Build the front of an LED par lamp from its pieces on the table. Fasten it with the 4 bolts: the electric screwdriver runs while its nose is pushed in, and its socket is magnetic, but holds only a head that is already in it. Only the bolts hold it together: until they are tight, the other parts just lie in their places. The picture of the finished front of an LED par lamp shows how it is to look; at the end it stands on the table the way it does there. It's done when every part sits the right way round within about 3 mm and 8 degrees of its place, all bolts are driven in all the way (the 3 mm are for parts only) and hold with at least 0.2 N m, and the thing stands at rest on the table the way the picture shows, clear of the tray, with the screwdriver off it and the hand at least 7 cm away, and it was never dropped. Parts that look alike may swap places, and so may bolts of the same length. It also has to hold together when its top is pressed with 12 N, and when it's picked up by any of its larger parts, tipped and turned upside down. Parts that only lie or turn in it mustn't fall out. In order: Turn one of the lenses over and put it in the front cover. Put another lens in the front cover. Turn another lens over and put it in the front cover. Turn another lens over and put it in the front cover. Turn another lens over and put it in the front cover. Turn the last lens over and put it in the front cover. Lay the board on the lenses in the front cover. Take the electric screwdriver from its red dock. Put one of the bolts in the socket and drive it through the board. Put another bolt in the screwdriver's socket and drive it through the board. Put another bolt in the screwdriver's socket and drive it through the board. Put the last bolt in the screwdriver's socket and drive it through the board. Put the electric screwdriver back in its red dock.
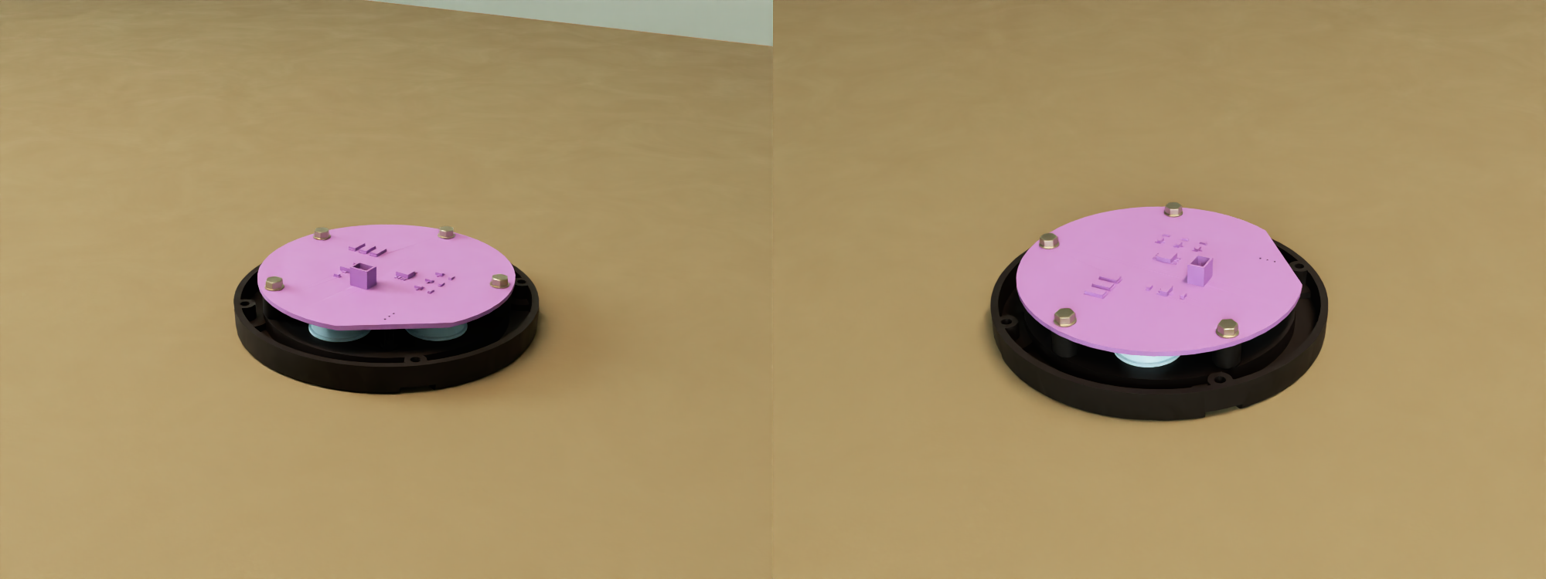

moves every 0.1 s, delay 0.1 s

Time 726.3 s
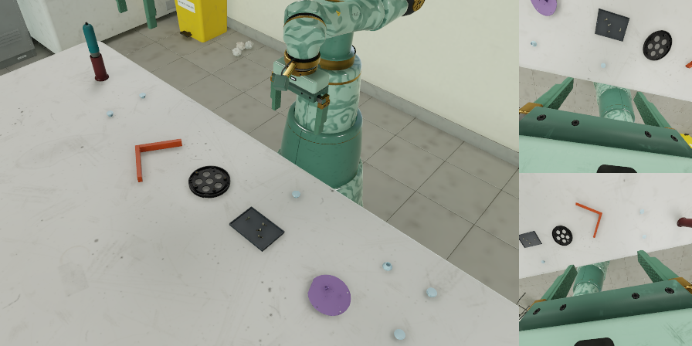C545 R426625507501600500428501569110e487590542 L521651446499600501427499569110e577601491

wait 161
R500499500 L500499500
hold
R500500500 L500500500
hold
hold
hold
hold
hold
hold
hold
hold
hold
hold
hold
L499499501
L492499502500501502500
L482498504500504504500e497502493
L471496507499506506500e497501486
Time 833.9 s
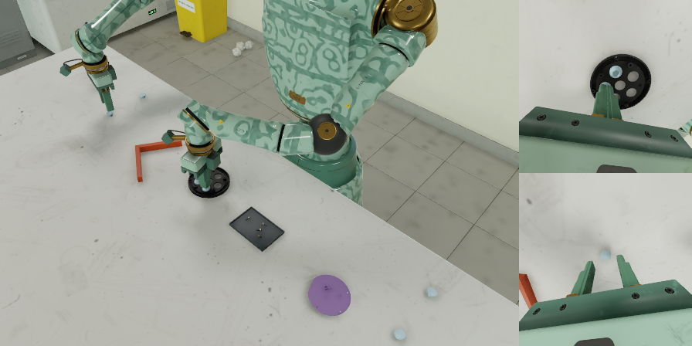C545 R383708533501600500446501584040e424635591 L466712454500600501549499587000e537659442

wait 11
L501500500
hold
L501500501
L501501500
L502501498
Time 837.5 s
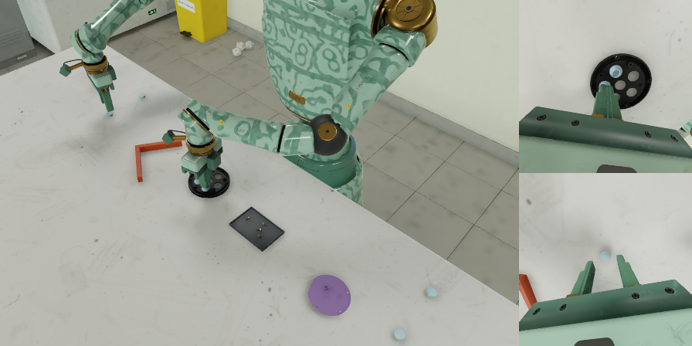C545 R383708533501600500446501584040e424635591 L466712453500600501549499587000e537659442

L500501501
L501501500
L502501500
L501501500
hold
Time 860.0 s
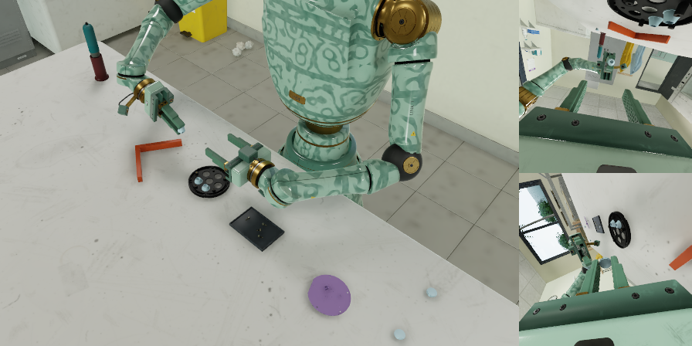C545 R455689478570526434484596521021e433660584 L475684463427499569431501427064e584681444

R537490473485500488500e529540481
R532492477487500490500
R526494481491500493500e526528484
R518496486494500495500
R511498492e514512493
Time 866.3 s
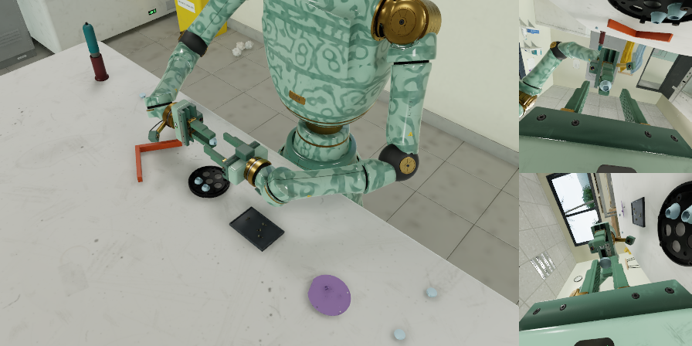C545 R471685465573500431500600500021e448677574 L472684465428499569431501428055e581681445

L498500503
L499500502500500500497
hold
L500499500500500500497
hold
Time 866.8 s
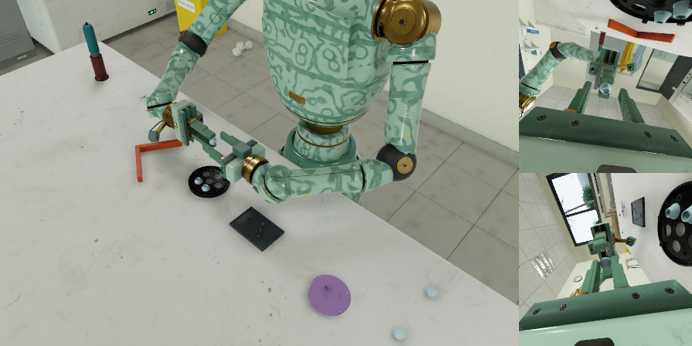C545 R471685465573500431500600500021e448677574 L471684466428499569431501428046e581681445

L500499500500500500497
hold
L501500500500500500497
hold
L500500500500500500497
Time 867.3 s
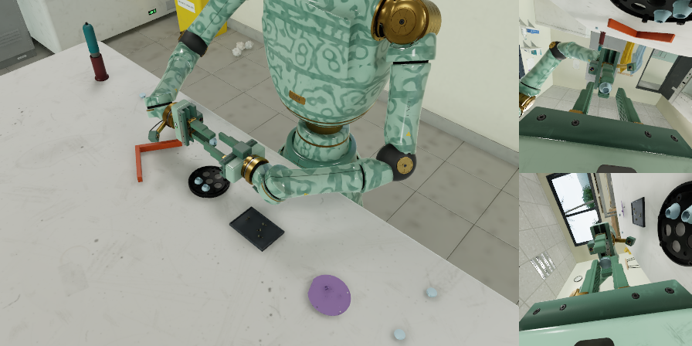C545 R471685465573500431500600500021e448677574 L471684465428499569431502428040e581681445

hold
L500499501500500500497
hold
L501500500500500500497
hold
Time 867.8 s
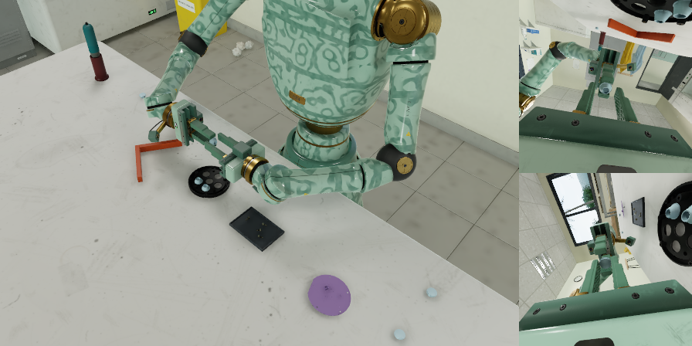C545 R471685465573500431500600500021e448677574 L471684466428499569431502428031e581681445

L500499500500500500497
hold
L500499501500500501497
hold
L501500500500500500497
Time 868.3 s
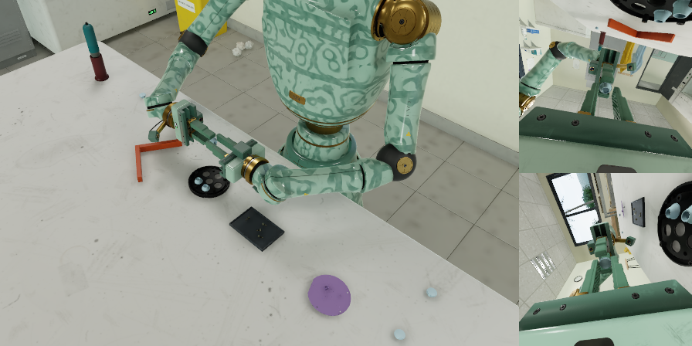C545 R471685465573500431500600500021e448677574 L471684466428499569431501428025e581682445

hold
L500500500500500500497
hold
hold
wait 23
R501499500500500500515
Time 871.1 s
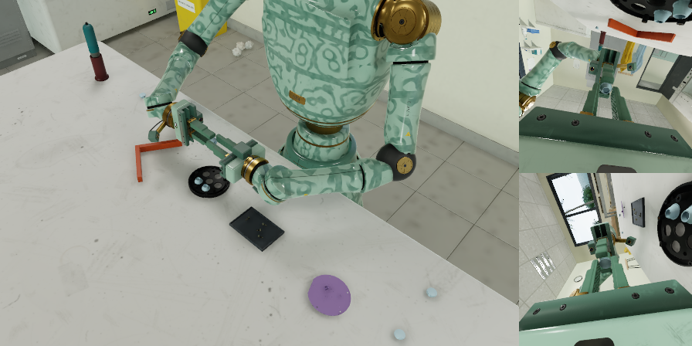C545 R471685465572500431500600500021e448677574 L471684466428499569431501428021e581681445

R501499500500500500513
hold
R500500501
hold
R498500502 L501499500
R495499505 L502499499
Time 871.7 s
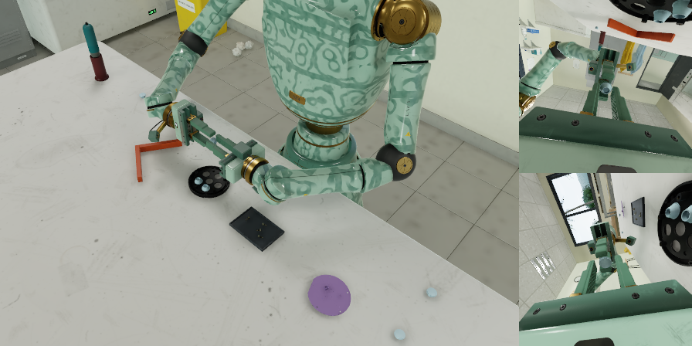C545 R471685466572500431500600500034e448677574 L471684465428499569431501428021e581681445

R488500512 L503500498499500500500
R481500519501500501500 L505501497498500500500
R475503527504500503500 L505502496495500500500
R471505534507500505500 L503504496490501500500
R469509539512500509500 L501506498483502499500
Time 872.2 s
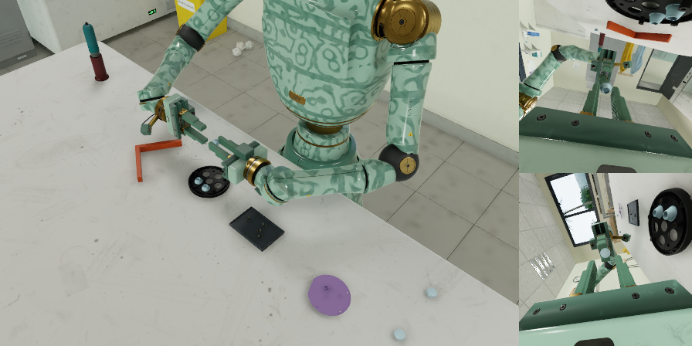C545 R462686475572505431497600504034e444672584 L473685464428502569431497428021e583680443

R469511541516501512500 L498508499476503499500
R470513542519501514500 L497510499472504499500
R470514543520501514500 L496511499470506499500
R469514544520502515500 L496512499469508499500
R469514545521502515506 L496512499469510498500e484486486
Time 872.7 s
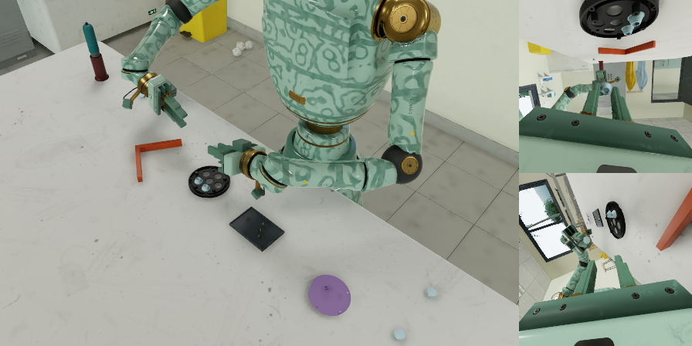C545 R445693498565542437476590535034e435653601 L471690464433535565426466442021e579673435

R469513545521502515500 L497511499470511497500
R468513545520503516500 L497511498470513496500
R467513545520503517500 L497510498471515496500
R467512545520503517500 L498510499472516495500
R468512545520504516500 L498510498474517494500
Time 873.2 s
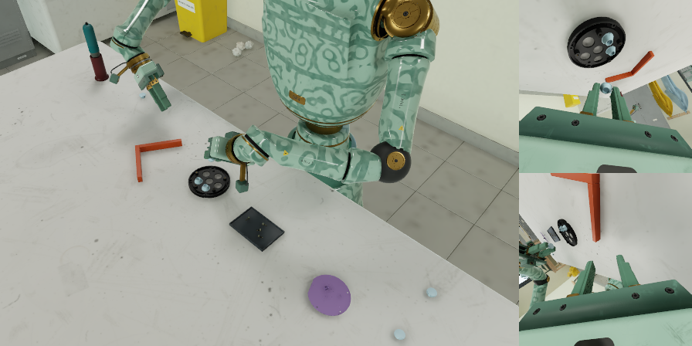C545 R428700522544579457456561566040e432636611 L469696463450571550415449486021e567665429

R468512546520504517500 L498509498475518493500
R468511546519504517500 L498509498476520491500
R468510546518505517500 L498509498477521490500
R471509542516505516500 L499508497478521489500
R475507536514503514500 L499507497479522489500
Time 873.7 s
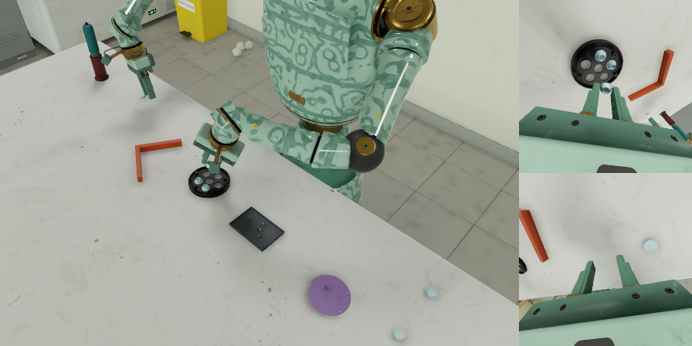C545 R411706547515598485451520585040e434626616 L468702463476593526413467538021e549655429

R482505526511502511500 L499508498482520489500
R488503517507502507500 L499510498485518489500
R494502509504501504500 L499512498489514491500
L500512499493509494500
L500511500496505497500
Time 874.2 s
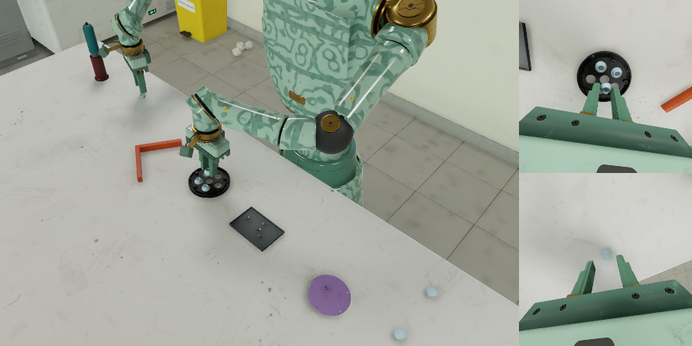C545 R404708557500600499452501588040e434625617 L468708461498600503428497569021e536650436

L500508500
L500505501500500500500
hold
hold
hold
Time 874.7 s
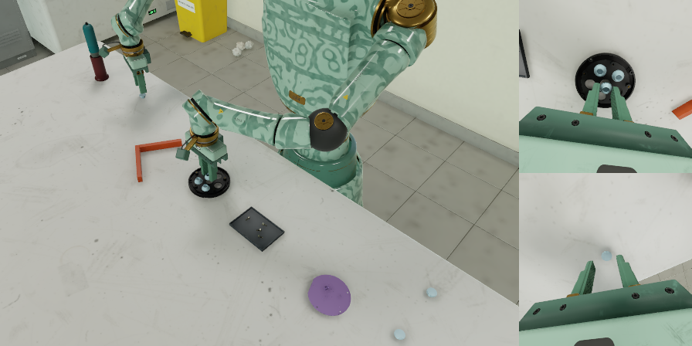C545 R404708557500600500452500588040e434625617 L467711462500600501430499571021e535651437

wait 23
L501501500
L501504500
L501507500
L500507500
L500505500
L500503500
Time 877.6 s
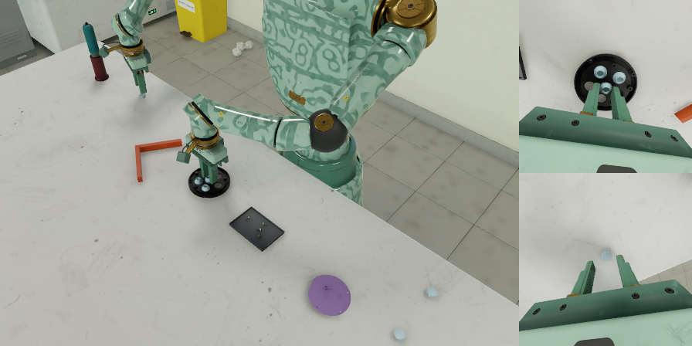C545 R404708557500600500452500588040e434625617 L468714461500600501430499571021e536653438

hold
hold
hold
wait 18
L501500500500500500503
hold
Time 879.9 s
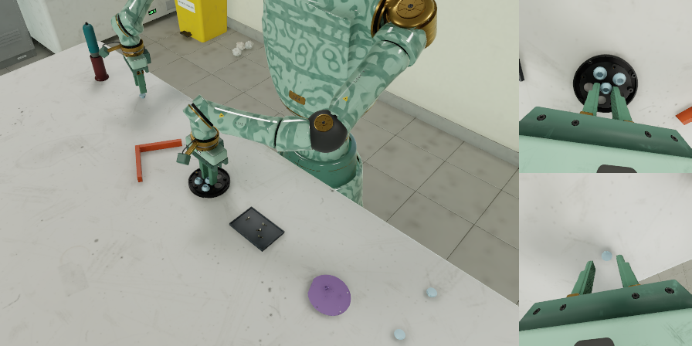C545 R404708557500600500452500588040e434625617 L467714461500600501430499571024e536653438

L500499500
L500496500
L500494500500500500497
L501493500
L500493500500500500497
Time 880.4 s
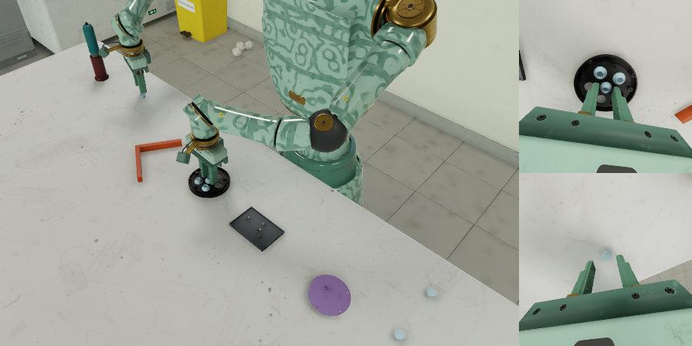C545 R404708557500600500452500588040e434625617 L468713461500600501430499571021e536652438

L499495499
L499497499500500500497
hold
L500499500
L500499500500500500497
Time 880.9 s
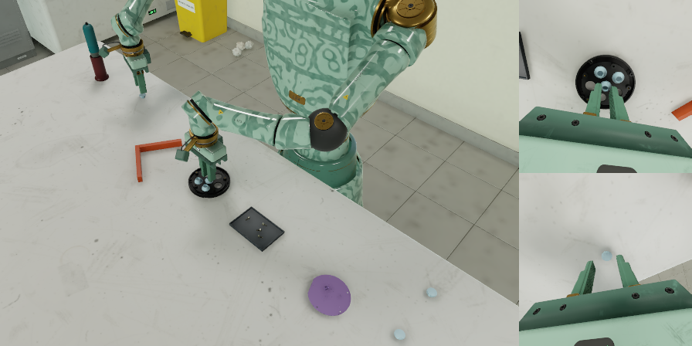C545 R404708557500600500452500588040e434625617 L467711461500600501430499571015e535651437

hold
L500500500500500500497
hold
L501500500500500500497
hold
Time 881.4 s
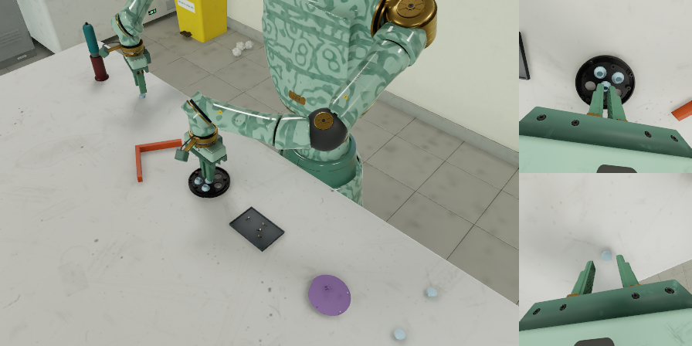C545 R404708557500600500452500588040e434625617 L467711461500600501430499571001e535651437

L501500500500500500497
L500501500
L500502500
L500502501
L501502501
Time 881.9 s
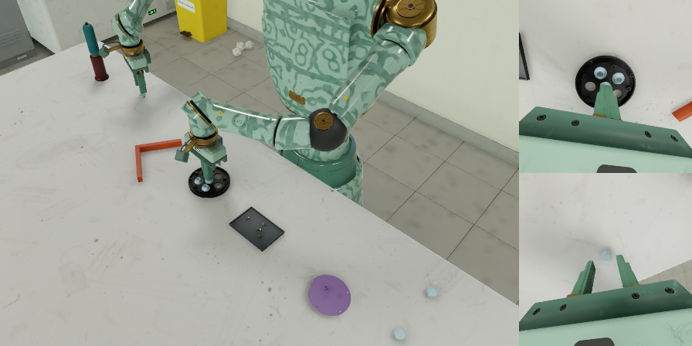C545 R404708557500600500452500588040e434625617 L467712461500600501430499571000e535652438

hold
hold
L500500500
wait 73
R500502501 L500499500
R500505501500500500492 L501497500
